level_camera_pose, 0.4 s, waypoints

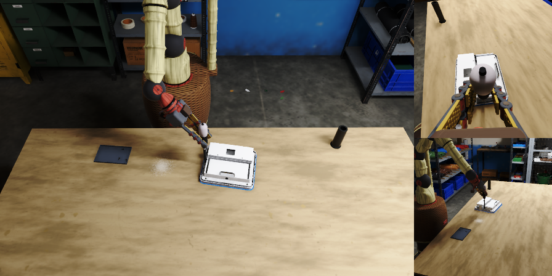R -13 958 844, 64 75 -19, -27 -1 -96, 29. Base. Camera 1893, 0 75 66, 100 0 0
R497740461564575481473499404029 B500500500

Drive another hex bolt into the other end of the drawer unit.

R494733461564575482474499404000
